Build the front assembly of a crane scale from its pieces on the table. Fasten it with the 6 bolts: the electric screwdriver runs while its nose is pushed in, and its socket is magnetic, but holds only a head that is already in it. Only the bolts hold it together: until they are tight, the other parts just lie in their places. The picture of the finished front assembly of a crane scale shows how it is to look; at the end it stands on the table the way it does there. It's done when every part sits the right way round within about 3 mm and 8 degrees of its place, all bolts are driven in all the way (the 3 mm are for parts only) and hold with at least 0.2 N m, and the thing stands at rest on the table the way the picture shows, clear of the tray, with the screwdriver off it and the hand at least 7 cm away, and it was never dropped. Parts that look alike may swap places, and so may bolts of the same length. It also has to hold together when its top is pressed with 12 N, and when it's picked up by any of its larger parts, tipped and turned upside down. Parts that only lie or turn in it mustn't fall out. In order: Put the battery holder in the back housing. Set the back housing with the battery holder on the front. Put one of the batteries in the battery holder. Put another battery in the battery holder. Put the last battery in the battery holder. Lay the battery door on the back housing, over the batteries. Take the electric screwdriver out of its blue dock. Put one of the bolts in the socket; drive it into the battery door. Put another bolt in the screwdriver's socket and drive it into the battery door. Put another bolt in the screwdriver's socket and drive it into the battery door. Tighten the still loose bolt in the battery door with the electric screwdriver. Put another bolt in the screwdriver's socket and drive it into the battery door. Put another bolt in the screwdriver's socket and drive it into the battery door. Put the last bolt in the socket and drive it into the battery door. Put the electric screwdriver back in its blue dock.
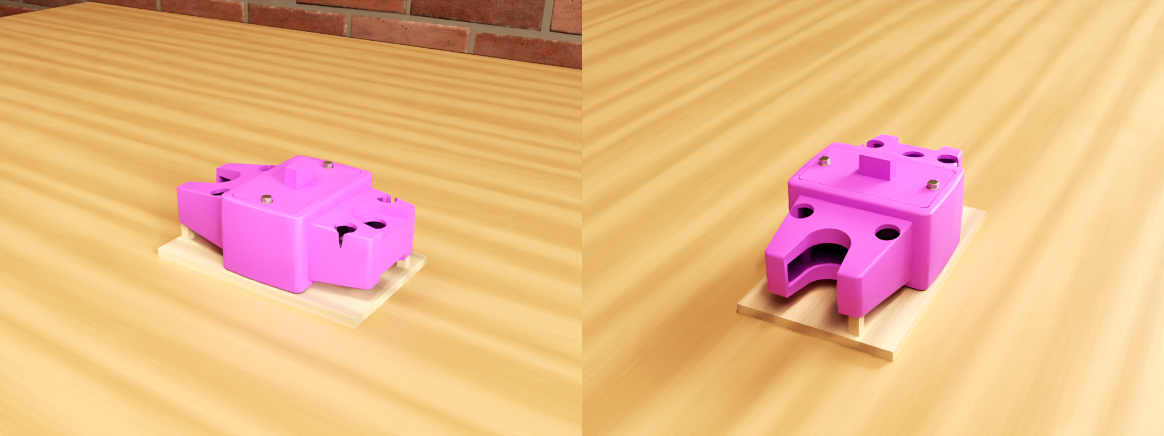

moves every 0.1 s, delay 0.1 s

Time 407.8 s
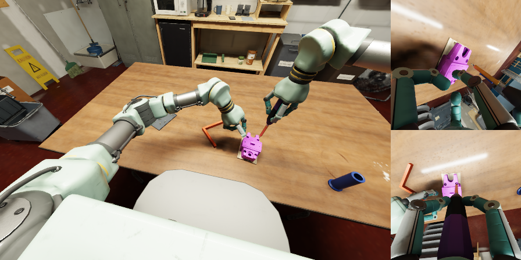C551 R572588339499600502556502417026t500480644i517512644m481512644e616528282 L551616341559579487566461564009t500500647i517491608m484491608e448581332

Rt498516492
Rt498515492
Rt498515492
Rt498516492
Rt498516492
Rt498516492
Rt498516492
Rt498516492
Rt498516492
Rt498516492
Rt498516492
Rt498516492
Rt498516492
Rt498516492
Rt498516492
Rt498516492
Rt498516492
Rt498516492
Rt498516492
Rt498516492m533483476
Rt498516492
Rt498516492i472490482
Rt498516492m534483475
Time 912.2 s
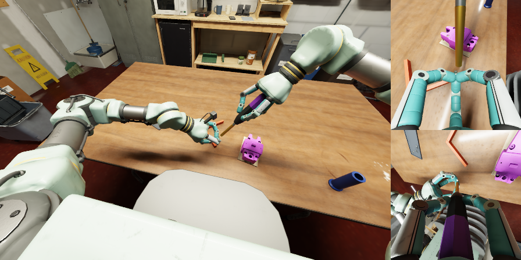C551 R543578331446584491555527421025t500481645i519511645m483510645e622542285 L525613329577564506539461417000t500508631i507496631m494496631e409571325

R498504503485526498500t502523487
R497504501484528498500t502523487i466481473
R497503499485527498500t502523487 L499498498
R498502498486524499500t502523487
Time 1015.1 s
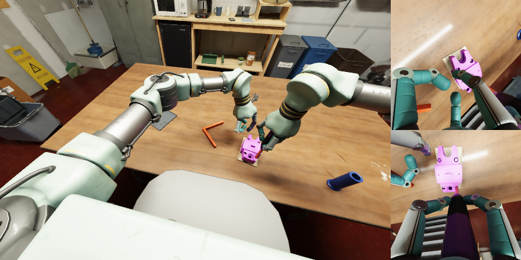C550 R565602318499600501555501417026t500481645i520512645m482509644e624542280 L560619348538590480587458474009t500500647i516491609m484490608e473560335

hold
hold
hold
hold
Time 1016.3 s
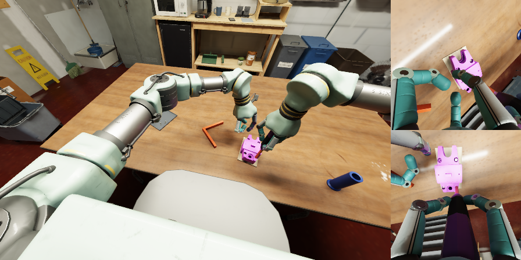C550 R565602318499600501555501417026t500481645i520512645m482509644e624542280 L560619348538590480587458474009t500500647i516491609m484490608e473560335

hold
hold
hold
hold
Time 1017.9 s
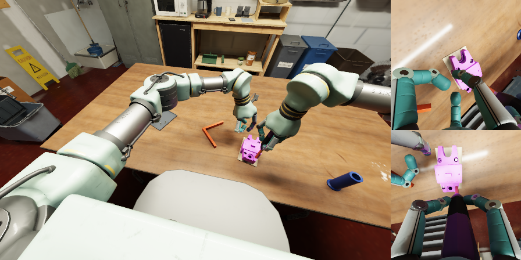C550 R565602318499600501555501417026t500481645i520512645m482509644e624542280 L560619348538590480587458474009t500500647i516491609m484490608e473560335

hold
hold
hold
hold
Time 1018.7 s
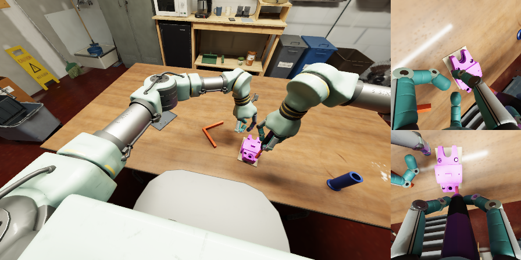C550 R565602318499600501555501417026t500481645i520512645m482509644e624542280 L560619348538590480587458474009t500500647i516491609m484490608e473560335

hold
hold
hold
hold
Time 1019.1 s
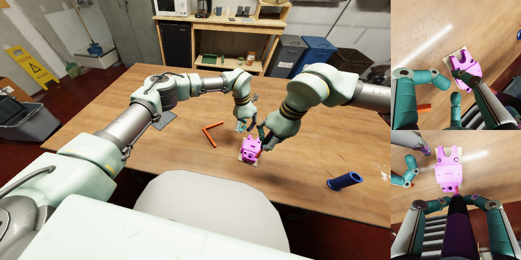C550 R565602318499600501555501417026t500481645i520512645m482509644e624542280 L560619348538590480587458474009t500500647i516491609m484490608e473560335

hold
hold
hold
hold
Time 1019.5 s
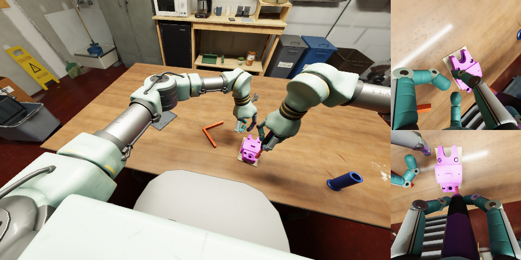C550 R565602318499600501555501417026t500481645i520512645m482509644e624542280 L560619348538590480587458474009t500500647i516491609m484490608e473560335

hold
hold
hold
hold
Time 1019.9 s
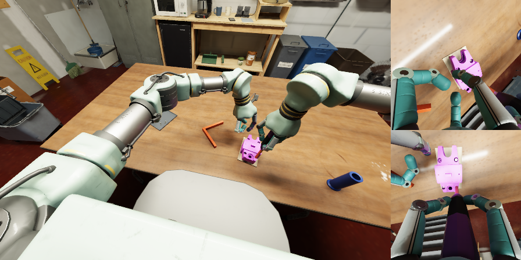C550 R565602318499600501555501417026t500481645i520512645m482509644e624542280 L560619348538590480587458474009t500500647i516491608m484490608e473560335

hold
hold
hold
hold
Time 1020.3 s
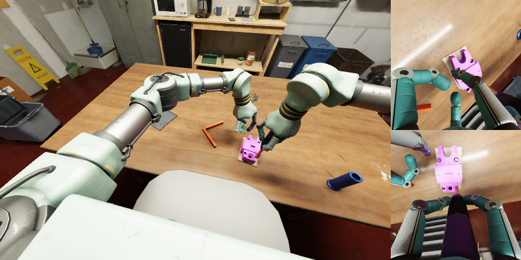C550 R565602318499600501555501417026t500481645i520512645m482509644e624542280 L560619348538590480587458474009t500500647i516491609m484490608e473560335

Rt500517491i477486487m522489488
R502515498t500512495i483490492m516493493 L503501497
R502509498t500507497i488493495m511495496 L506502493
R501504498t500505498i492495497m507497498 L509504489
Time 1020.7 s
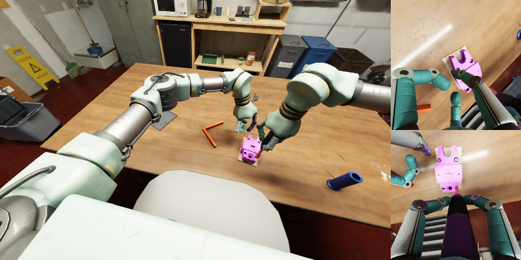C550 R565602318499600501555501416026t500481645i520512645m482509644e624542280 L561619347538590480587458474009t500500647i516491608m484490608e473560335

R501499497t500503499i494496499m505499499 L510505487
R500496498t500503499i495497499m504500499 L510505486
R499494498500500499500t500502500i496498500m503501500 L509505485
R499496498t500502500i497499499m502501500 L506505488
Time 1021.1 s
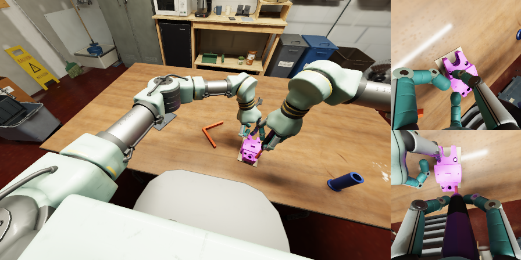C551 R564600317499600500556501417028t500479646i521512646m481509645e623540278 L563621342538590480587458474009t500500647i516491609m484490608e473561332

Rt500501500i498499499m502501500 L503507491
Rm501501500 L500507494
Ri498499499 L499507495
L498509497
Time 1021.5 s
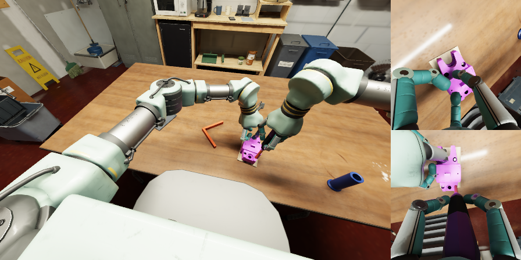C551 R564600317500600500556500417030t500479647i522513646m480510646e623540278 L565624339538590480587458474009t500500647i516491609m484490608e475562331

Rm501501500 L498513498
Rt500501500 L498512499
hold
R499499500i499499500
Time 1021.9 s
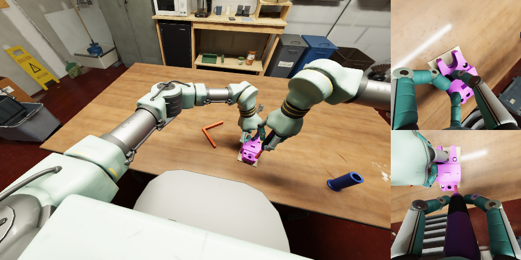C551 R564600317500600500556500417029t500479646i521512646m480511646e623540279 L565627339539590480587457474009t500500646i516491608m484490608e475565331

hold
Ri499499500
hold
hold
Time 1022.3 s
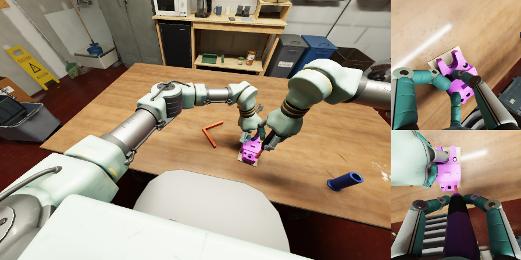C551 R564600317500600500556500417029t500479647i521512646m480511646e623540279 L565627339539590480587457474009t500500646i516491608m484490608e475565332

hold
Rt500502499i497498499m503499499
Rt500506497i493496497m507496497
Ri492495497m508496497 Lt500500501
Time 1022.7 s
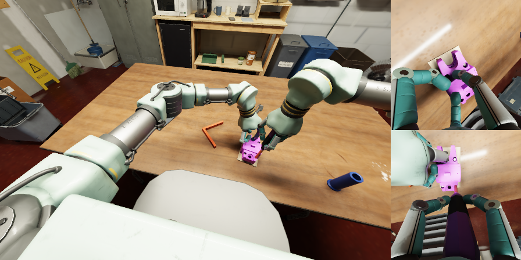C551 R564600317500600500556500417028t500480646i521512646m481511646e623540279 L565627339539590480587457474009t500500646i516491608m484490608e475565332

R499497499
R499495499
R499493500
R499490500i492496497 Lt500501501
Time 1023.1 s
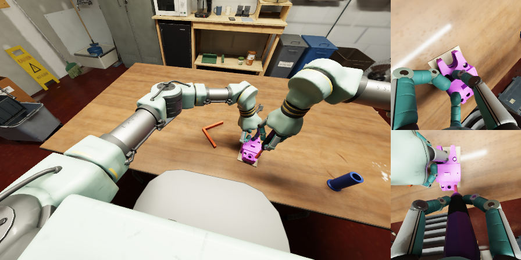C551 R564600317500600500556500417026t500481646i520511646m482510646e623540279 L565626339539590480587457474009t500500647i516491608m484490608e475565331

R499489500t500505499
R499489500
R497493503
R496495505i493496497m506497498
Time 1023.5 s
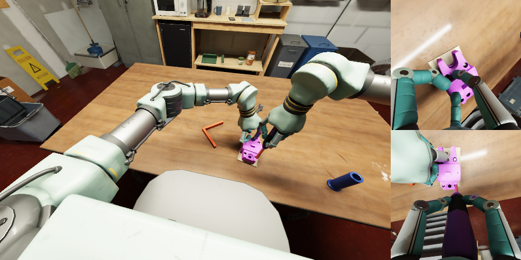C551 R564596317500600500556500417023t500483646i519511646m483509645e623538279 L565627339539590480587457474009t500500647i516491608m484490608e475565332

R496496505t500505498i492495497
hold
hold
hold
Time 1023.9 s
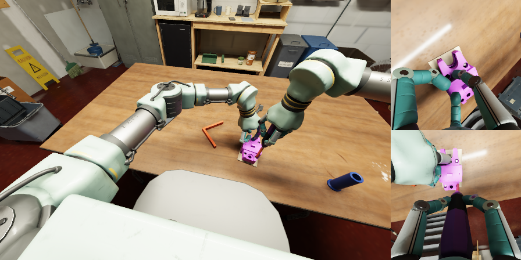C551 R563596318500600500556500417022t500483646i519511646m484509646e622537280 L565627339539590480587457474009t500500647i516491608m484490608e475565331

hold
hold
R499499499t500505498m507497497 Lt500500499
hold
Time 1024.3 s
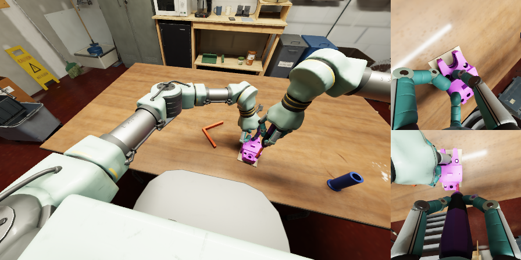C551 R563596318500600500556500417022t500483646i519511646m484508646e622537280 L565627339539590480587457474009t500500647i516491608m484490608e475565331

hold
Ri492496497 Lt500499500
Rm506497497 L498499499
L498487500
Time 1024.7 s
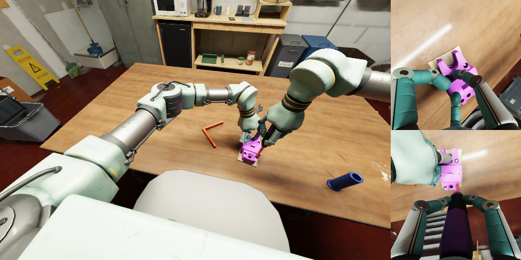C551 R563596318500600500556500417022t500483646i519511646m484508645e622537280 L565627339539590480587457474010t500501646i516491608m484490608e475565331

L497477503
L497474507t500499500
L492479513
L484482520
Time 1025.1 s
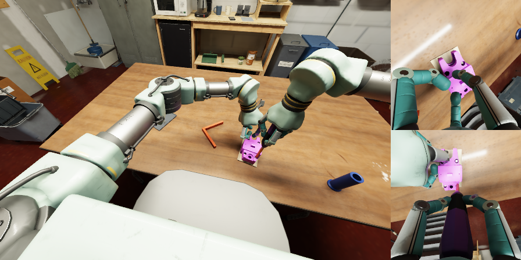C551 R563596318500600500556500417022t500483646i519511646m484508645e621537279 L564620340538590480587458474009t500500646i516491608m484490608e474561332

L478483525
L476484524
L482488517
L489493509
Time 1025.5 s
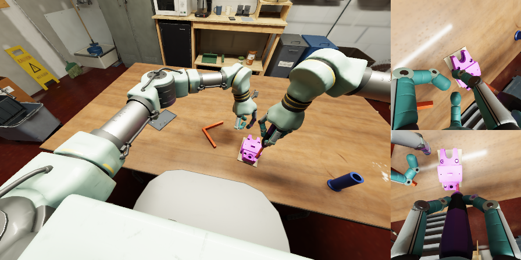C551 R563596318500600500556500417022t500483646i519511646m484508645e622537280 L557615349538590480587458474009t500500647i516491608m484490608e470557333

hold
hold
hold
hold
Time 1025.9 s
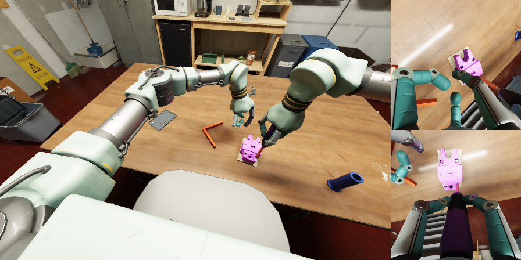C551 R563596318500600500556500417022t500483646i519511646m484508645e622537279 L555614351538590480587458474009t500500647i516491608m484490608e468556334

hold
hold
hold
hold
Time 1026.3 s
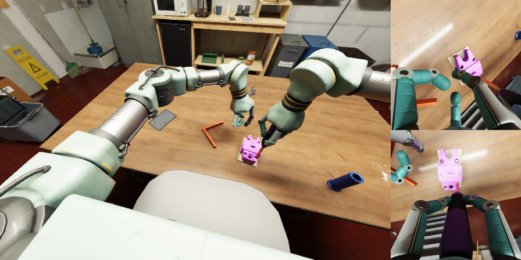C551 R563596318500600500556500417022t500483646i519511646m484508645e622537279 L555614351538590480587458474009t500500647i516491608m484490608e468556334

hold
hold
hold
hold
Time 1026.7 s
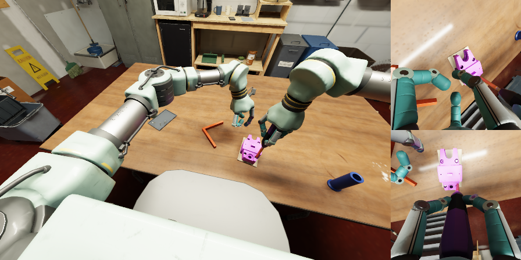C551 R563596318500600500556500417022t500483646i519511646m484508645e622537279 L555614351538590480587458474009t500500647i516491608m484490608e468556334

hold
hold
hold
hold
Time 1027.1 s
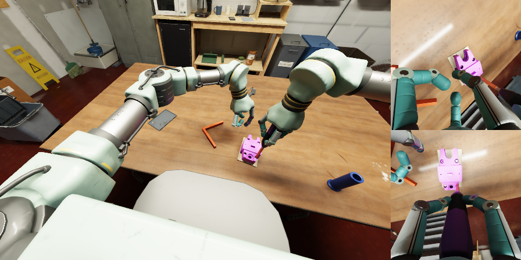C551 R563596318500600500556500417022t500483646i519511646m484508645e622537279 L555614351538590480587458474009t500500647i516491608m484490608e468556334

hold
hold
hold
hold
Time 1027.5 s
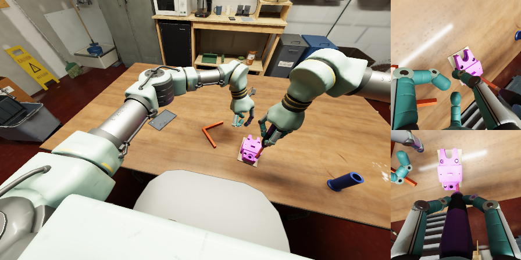C551 R563596318500600500556500417022t500483646i519511646m484508645e622537279 L555614351538590480587458474009t500500647i516491608m484490608e468556334

Ri491496496
hold
hold
hold
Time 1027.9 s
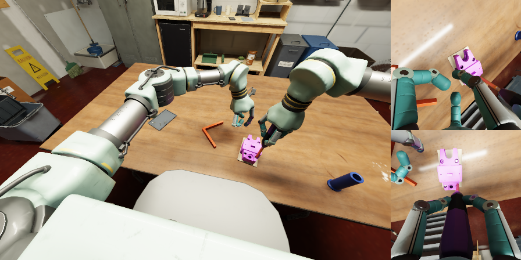C551 R563596318500600500556500417022t500483646i518511646m484508645e622537279 L555614351538590480587458474009t500500647i516491608m484490608e468556334

hold
hold
hold
hold
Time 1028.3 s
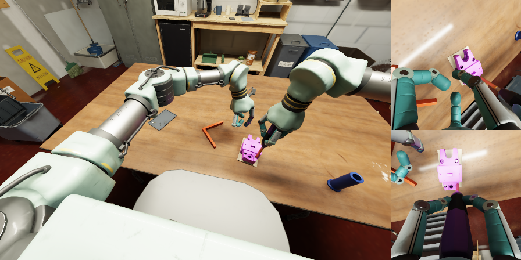C551 R563596318500600500556500417022t500483646i518511646m484508645e622537279 L555614351538590480587458474009t500500647i516491608m484490608e468556334

hold
hold
hold
hold
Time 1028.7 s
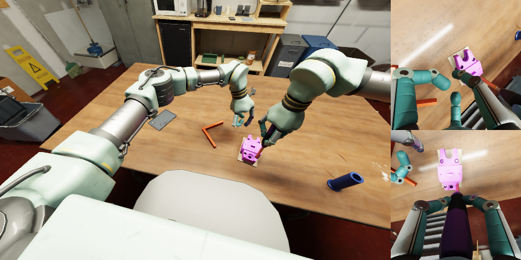C551 R563596318500600500556500417022t500483646i518511646m484508645e622537279 L555614351538590480587458474009t500500647i516491608m484490608e468556334

hold
hold
hold
hold
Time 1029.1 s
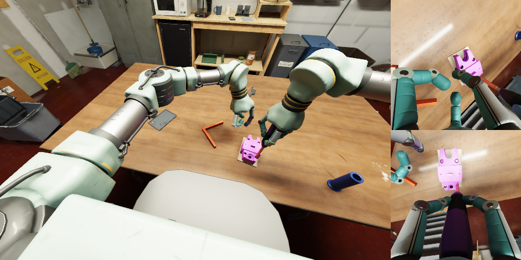C551 R563596318500600500556500417022t500483646i518511646m484508645e622537279 L555614351538590480587458474009t500500647i516491608m484490608e468556334

hold
hold
hold
hold
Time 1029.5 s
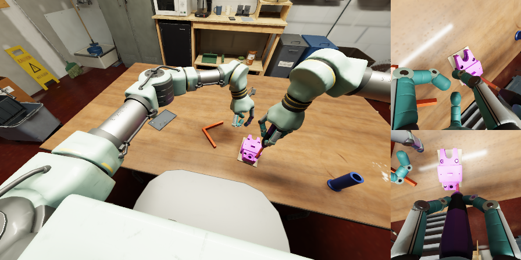C551 R563596318500600500556500417022t500483646i518511646m484508645e622537279 L555614351538590480587458474009t500500647i516491608m484490608e468556334

hold
hold
hold
hold
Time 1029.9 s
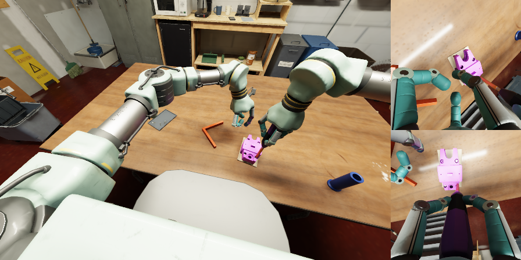C551 R563596318500600500556500417022t500483646i518511646m484508645e622537279 L555614351538590480587458474009t500500647i516491608m484490608e468556334

hold
hold
hold
hold
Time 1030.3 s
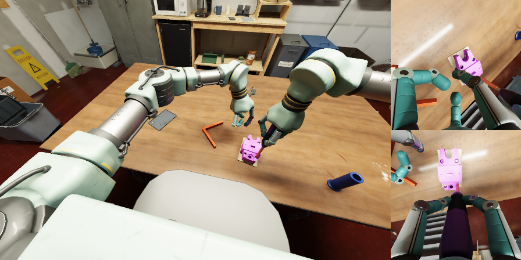C551 R563596318500600500556500417022t500483646i518511646m484508645e622537279 L555614351538590480587458474009t500500647i516491608m484490608e468556334

hold
hold
hold
hold
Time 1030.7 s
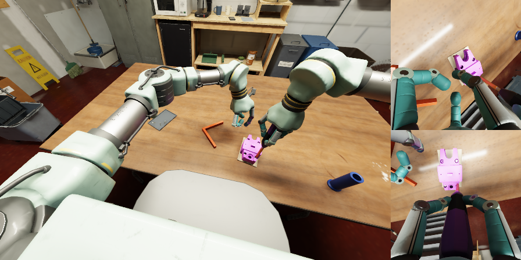C551 R563596318500600500556500417022t500483646i518511646m484508645e622537279 L555614351538590480587458474009t500500647i516491608m484490608e468556334

hold
hold
hold
hold
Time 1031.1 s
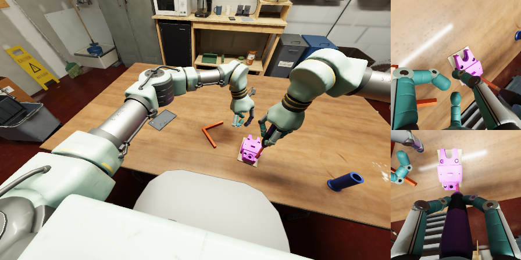C551 R563596318500600500556500417022t500483646i518511646m484508645e622537279 L555614351538590480587458474009t500500647i516491608m484490608e468556334

hold
hold
hold
hold
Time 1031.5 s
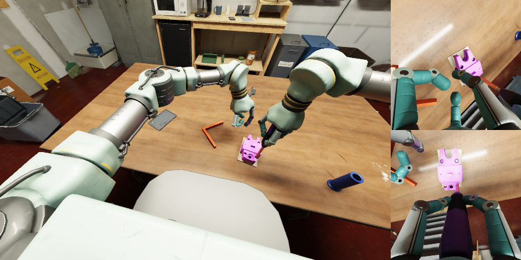C551 R563596318500600500556500417022t500483646i518511646m484508645e622537279 L555614351538590480587458474009t500500647i516491608m484490608e468556334

hold
Ri492495496
hold
hold
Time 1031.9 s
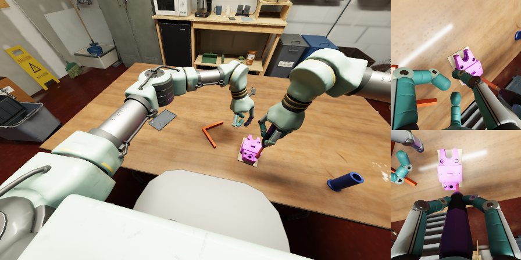C551 R563596318500600500556500417022t500483646i518511646m484508645e622537279 L555614351538590480587458474009t500500647i516491608m484490608e468556334

Ri492496497
hold
hold
hold
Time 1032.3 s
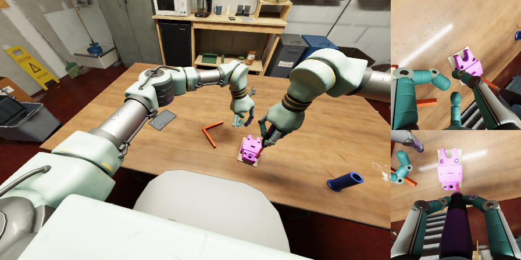C551 R563596318500600500556500417022t500483646i518511646m484508645e622537279 L555614351538590480587458474009t500500647i516491608m484490608e468556334

hold
hold
hold
hold
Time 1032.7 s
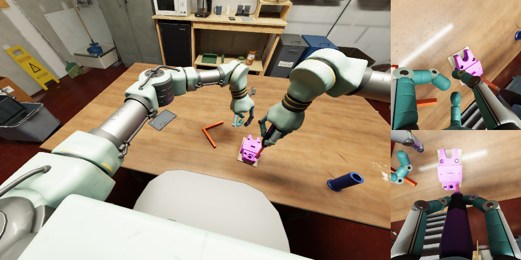C551 R563596318500600500556500417022t500483646i518511646m484508645e622537279 L555614351538590480587458474009t500500647i516491608m484490608e468556334

hold
hold
hold
hold
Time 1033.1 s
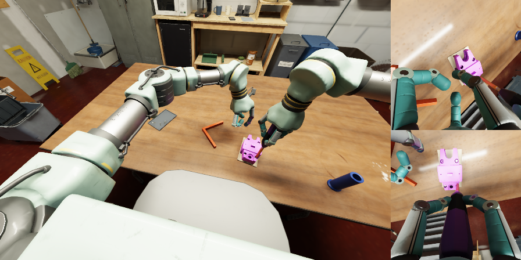C551 R563596318500600500556500417022t500483646i518511646m484508645e622537279 L555614351538590480587458474009t500500647i516491608m484490608e468556334

hold
hold
hold
hold
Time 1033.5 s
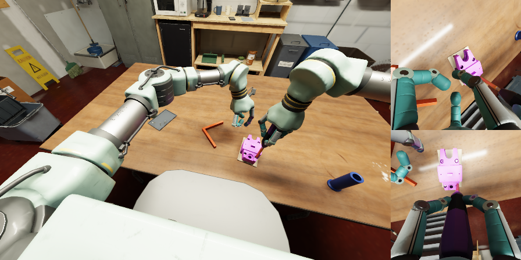C551 R563596318500600500556500417022t500483646i518511646m484508645e622537279 L555614351538590480587458474009t500500647i516491608m484490608e468556334

hold
hold
hold
hold
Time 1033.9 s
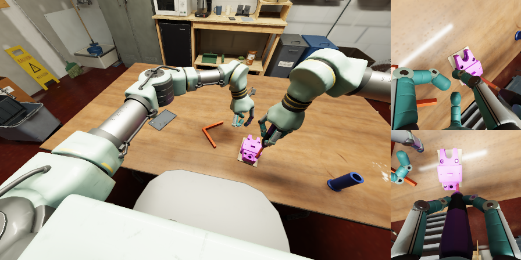C551 R563596318500600500556500417022t500483646i518511646m484508645e622537279 L555614351538590480587458474009t500500647i516491608m484490608e468556334

hold
hold
hold
hold
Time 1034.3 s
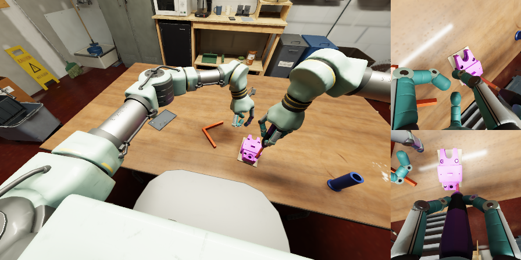C551 R563596318500600500556500417022t500483646i518511646m484508645e622537279 L555614351538590480587458474009t500500647i516491608m484490608e468556334

hold
hold
hold
hold
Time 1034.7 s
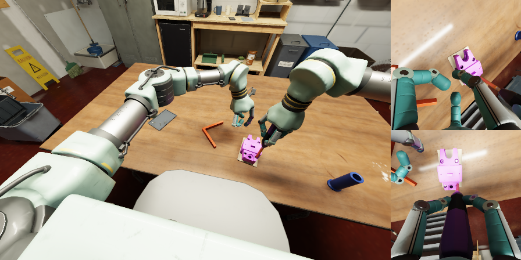C551 R563596318500600500556500417022t500483646i518511646m484508645e622537279 L555614351538590480587458474009t500500647i516491608m484490608e468556334

hold
hold
hold
hold
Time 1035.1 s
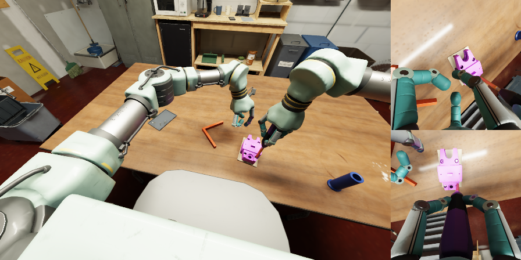C551 R563596318500600500556500417022t500483646i518511646m484508645e622537279 L555614351538590480587458474009t500500647i516491608m484490608e468556334

hold
hold
Ri492495496
hold
